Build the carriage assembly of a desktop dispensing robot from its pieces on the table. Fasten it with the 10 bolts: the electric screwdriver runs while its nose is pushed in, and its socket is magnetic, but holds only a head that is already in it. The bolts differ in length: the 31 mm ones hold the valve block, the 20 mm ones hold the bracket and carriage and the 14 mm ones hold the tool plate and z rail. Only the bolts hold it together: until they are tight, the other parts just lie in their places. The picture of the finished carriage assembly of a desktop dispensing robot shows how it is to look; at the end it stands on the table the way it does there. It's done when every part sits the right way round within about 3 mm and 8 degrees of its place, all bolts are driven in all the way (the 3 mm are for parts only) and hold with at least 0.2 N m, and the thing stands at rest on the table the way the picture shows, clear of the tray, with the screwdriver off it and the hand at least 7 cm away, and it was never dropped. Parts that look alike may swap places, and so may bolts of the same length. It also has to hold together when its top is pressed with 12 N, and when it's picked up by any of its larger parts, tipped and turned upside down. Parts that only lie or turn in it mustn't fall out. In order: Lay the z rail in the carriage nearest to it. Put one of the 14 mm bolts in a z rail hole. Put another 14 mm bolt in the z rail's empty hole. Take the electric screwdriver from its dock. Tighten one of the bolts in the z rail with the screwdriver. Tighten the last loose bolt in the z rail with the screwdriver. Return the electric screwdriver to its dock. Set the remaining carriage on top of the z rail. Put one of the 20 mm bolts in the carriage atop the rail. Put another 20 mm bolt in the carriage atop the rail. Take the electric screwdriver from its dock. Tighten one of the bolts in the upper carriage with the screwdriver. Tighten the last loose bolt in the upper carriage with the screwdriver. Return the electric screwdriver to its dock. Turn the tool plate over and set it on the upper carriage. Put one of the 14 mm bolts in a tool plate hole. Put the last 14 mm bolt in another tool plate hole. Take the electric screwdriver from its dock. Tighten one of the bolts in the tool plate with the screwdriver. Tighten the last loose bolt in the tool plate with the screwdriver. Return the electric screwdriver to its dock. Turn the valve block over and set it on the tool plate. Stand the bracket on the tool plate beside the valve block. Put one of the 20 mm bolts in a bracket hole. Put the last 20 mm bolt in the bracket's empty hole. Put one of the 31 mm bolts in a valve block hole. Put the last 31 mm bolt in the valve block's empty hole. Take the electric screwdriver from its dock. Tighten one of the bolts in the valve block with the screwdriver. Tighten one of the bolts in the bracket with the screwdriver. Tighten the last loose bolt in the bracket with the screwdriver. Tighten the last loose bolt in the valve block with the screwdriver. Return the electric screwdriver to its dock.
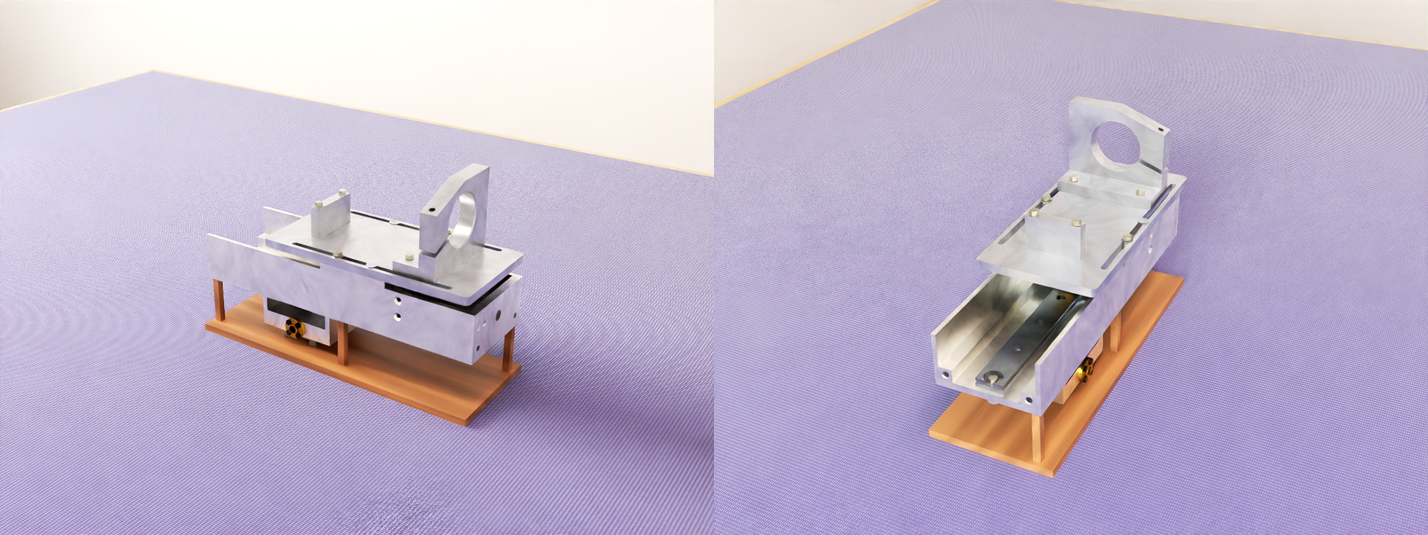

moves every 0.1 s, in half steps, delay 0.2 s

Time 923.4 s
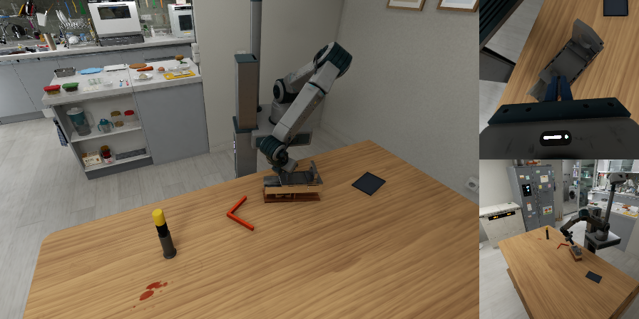C536 R549664453537581545575502434006e579556467

R502500499
R502500501
hold
R501500504
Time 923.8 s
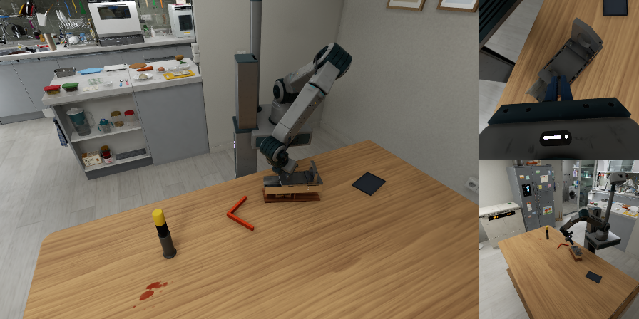C536 R549664452537581545575502434006e579556467

hold
R498502501
hold
hold
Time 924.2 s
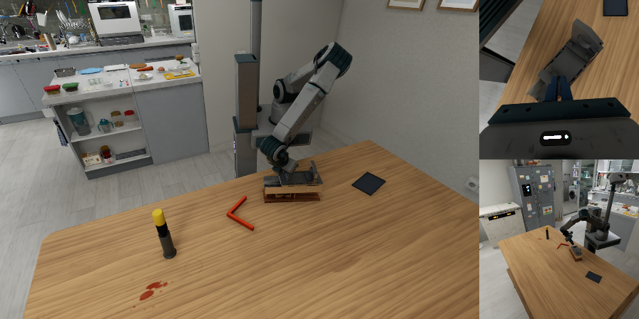C536 R549664453537581545575502434006e579556467

hold
hold
hold
Re508506498
